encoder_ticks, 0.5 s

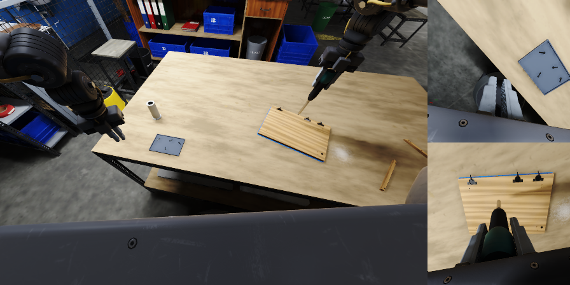R joints 121 35 -136 64 -76 37 -44, 603 -456 232, -1 6 -100, -39 -92 -5, 36. L joints 117 48 -119 124 -74 10 5, 440 331 151, 0 0 -100, 38 -92 0, 9. Torso joints 661. Base. Camera 121 -3 583, 54 -3 -84, -5 -100 0
3421,2449,496,2771,1182,2473,1542,36,3376,2599,697,3454,1211,2162,2100,9,661,0,0,2048

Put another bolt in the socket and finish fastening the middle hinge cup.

3366,2444,460,2639,1182,2476,1579,0,3376,2600,697,3455,1211,2162,2100,10,661,0,0,2048
